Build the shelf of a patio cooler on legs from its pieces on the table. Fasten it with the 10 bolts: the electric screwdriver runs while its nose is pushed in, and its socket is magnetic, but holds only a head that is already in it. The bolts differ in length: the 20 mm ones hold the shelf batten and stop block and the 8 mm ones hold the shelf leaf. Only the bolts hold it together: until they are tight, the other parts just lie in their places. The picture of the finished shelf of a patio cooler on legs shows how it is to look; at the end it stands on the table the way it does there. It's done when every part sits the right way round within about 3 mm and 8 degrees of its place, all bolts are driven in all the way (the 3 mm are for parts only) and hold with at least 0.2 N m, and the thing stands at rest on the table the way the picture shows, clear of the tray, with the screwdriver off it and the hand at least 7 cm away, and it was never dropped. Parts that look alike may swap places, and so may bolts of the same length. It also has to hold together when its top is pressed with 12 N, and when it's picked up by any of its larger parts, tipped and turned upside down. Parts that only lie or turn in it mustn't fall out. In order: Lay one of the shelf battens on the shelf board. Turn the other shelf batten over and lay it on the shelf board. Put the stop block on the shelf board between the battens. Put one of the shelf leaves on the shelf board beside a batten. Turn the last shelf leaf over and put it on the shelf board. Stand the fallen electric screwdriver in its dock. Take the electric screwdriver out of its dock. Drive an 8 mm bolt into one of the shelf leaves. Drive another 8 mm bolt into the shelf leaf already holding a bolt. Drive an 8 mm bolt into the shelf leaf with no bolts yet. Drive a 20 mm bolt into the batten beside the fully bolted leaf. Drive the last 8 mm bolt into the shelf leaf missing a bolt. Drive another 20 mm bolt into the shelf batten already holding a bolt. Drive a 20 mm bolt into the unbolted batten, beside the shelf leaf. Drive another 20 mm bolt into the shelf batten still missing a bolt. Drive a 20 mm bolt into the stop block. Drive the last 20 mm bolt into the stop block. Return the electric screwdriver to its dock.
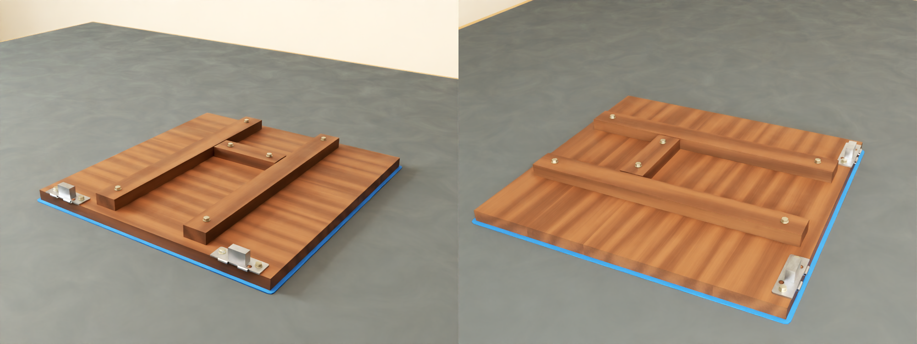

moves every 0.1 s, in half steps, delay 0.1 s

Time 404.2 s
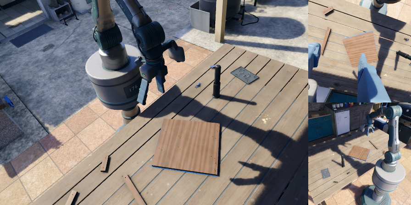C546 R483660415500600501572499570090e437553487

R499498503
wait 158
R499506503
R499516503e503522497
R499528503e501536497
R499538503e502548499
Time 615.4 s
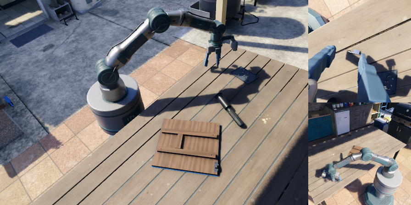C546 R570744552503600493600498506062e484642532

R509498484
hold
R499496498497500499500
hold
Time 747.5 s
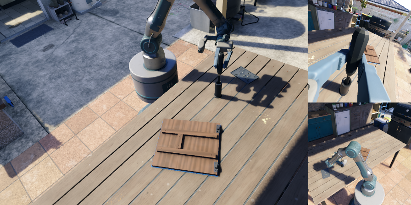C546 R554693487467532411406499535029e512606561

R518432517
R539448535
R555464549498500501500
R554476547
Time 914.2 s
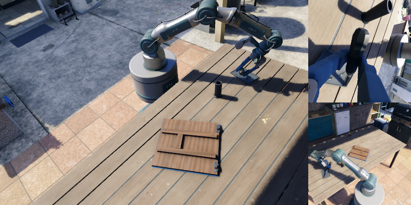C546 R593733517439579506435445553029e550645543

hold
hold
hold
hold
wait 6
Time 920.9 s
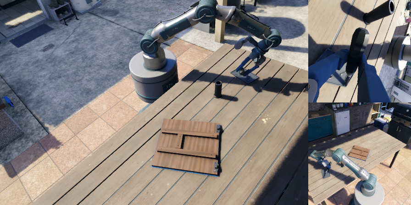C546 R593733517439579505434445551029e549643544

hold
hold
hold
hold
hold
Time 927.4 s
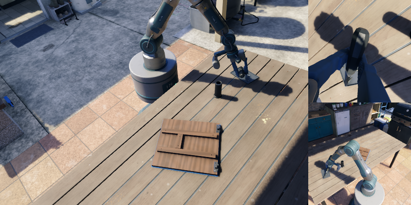C546 R596740513530593480406533512029e516610552

R495494491504500501500
R494484489
R494478489
R496470493497502503500
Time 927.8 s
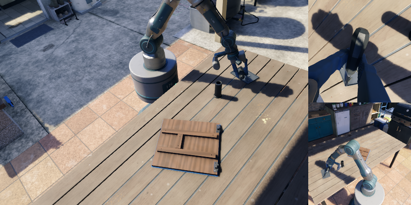C546 R595739511529594483406532513029e516610550

R497464499492504509500
R501462504488506515500
R504462505484508520500
R505460509479510524500
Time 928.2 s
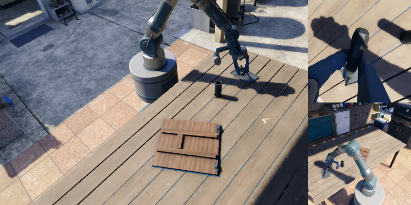C546 R595733511521595477404525514029e515609553

R508458510475512525500
R508458512474514524500
R509460514476516523500
R510462516477514520500
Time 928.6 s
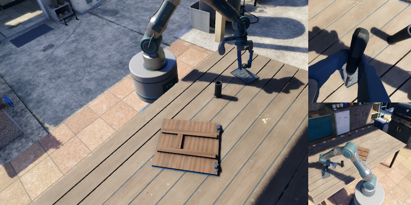C546 R597725513501591460402510520029e520611558

R510468516480512517500
R506476513486510513500
R503482508489508510500
hold
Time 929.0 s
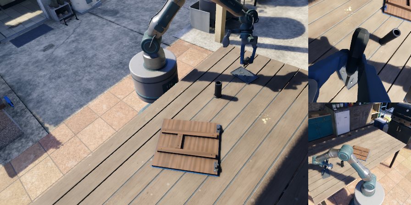C546 R599720516486585449404501527029e527615562

hold
hold
hold
hold
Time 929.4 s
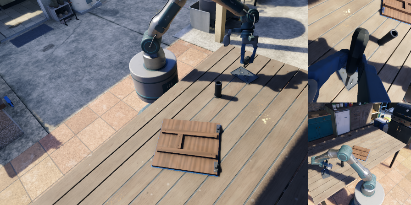C546 R599719516484584447404500528029e528616563

hold
hold
hold
hold
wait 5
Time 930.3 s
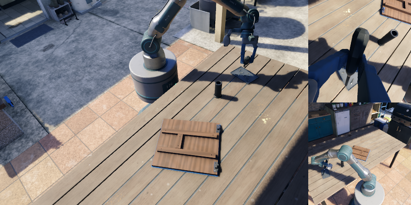C546 R599719516484584448404500528029e528616563

hold
hold
hold
hold
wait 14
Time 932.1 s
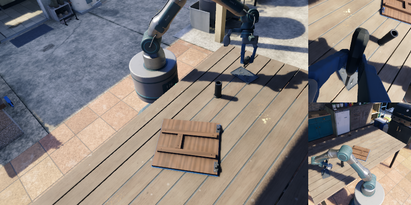C546 R599719516484584448404500528029e528616563

hold
hold
hold
hold
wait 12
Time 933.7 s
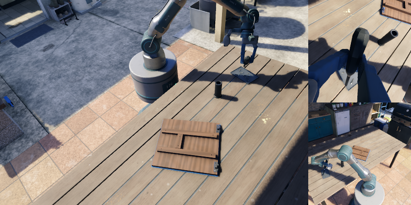C546 R599719516484584448404500528029e528616563

hold
hold
hold
hold
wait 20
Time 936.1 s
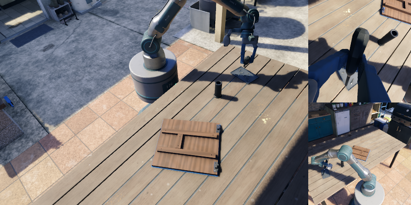C546 R599719516484584448404500528029e528616563

hold
hold
hold
hold
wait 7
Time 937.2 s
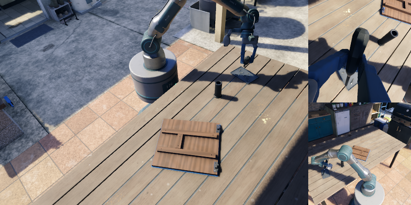C546 R599719516484584448404500528029e528616563

hold
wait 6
R494486496
R488470483
R476460462496502501500
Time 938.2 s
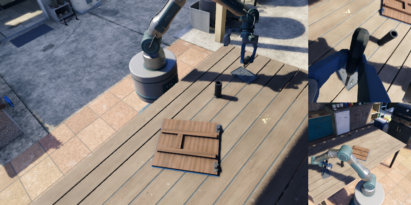C546 R599718516484584447404500528029e528616563

R464464436492502503500
R455474418489500504500
R453478410486500503500
R453480406486500503500
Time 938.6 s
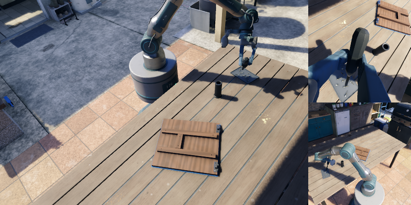C546 R592712502483580443404499529029e523613559

R452482402487500505500
R452486402487502505500
R453488404484502503500
R453488406484500503500
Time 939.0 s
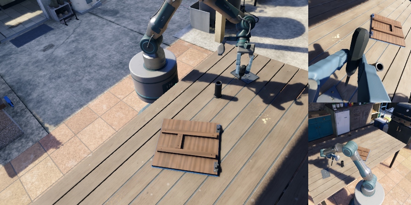C546 R583710481480574436405500530029e520612553

R451486407487500505500
R451486405487500505500
R451488405487500505500
R451488407484500503500
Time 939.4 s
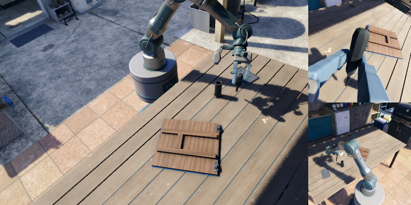C546 R573708461478567430405499530029e517612546

R451486407484500503500
R453488404484500503500
R453488404487500505500
R453488404487502505500
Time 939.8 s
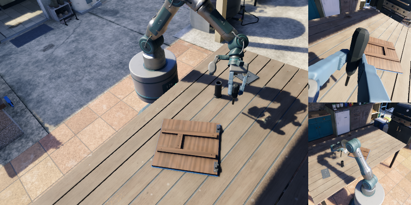C546 R563706441476559423405500530029e515613538

R451488405486502503500
R449490405484500503500
R448490404485500505500
R451492405485500505500
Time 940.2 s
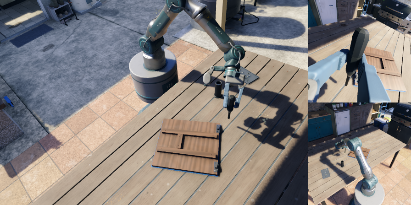C546 R553705421473551418405500531029e513617529

R453492406487500505500
R454490408486500503500
R453490406484500503500
R451494405485500505500
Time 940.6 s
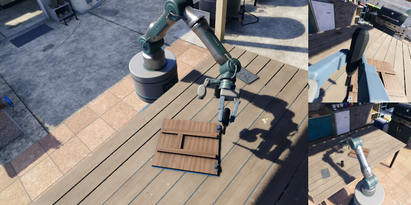C546 R543704401471542414405500532029e512622519

R448494404485500505500
R451496411486500503500
R457500422488500502500
R469506441491500503500
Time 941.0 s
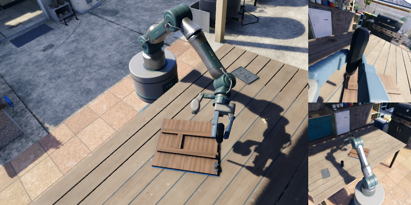C546 R533704381470533411405500532029e509630508

R481514462
R490514482
hold
R501498502
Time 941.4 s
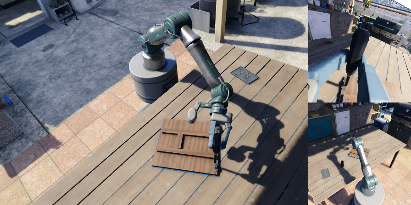C546 R529707373469530410405499532029e508635502

hold
hold
hold
hold
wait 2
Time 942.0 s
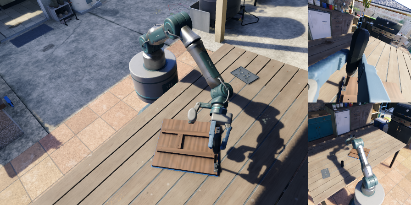C546 R529707373469530410405499532029e508636502

hold
hold
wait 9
R502498506
R504500507
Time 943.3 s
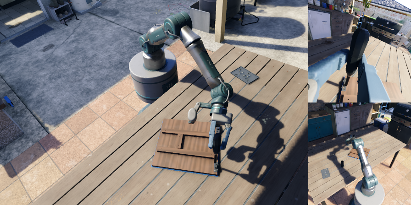C546 R529707373469530410405499532029e508636502

R506502511
R506504511
R506504511
R503504509
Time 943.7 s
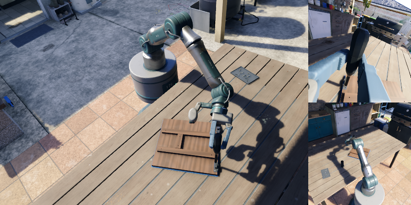C546 R530708374469530410405500532029e509636502

R503504508
R500502506
R499502503
R499500503
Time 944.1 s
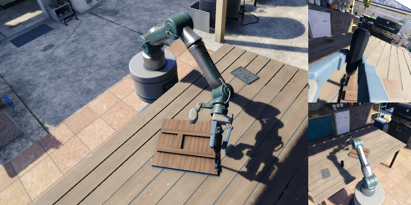C546 R531710375469530410405499532029e509637502

R501502502
R501502502
R501504502
R499502504
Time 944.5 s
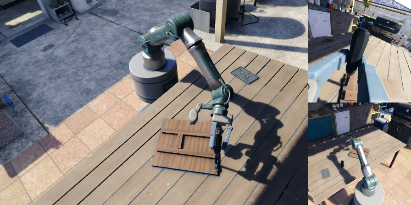C546 R531711375469530410405499532029e510637501

R499496504
hold
R501496502
hold
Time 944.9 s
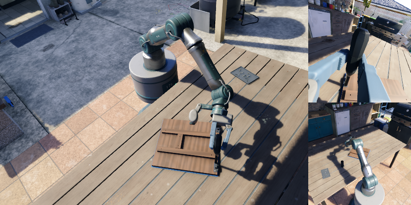C546 R530712375469530410405499532029e510637501

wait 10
R499502504
R499504504
R501508502
R501508502
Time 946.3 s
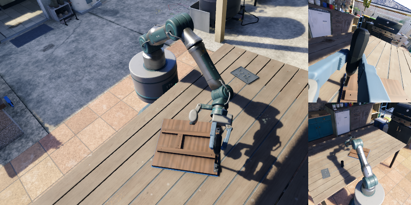C546 R530712375469530410405500532029e510638501

hold
R501506502
R501508502
hold
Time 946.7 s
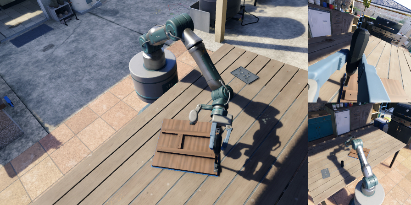C546 R530712375469530410405499532029e510638501

R499508503
R499508503
hold
R501508502
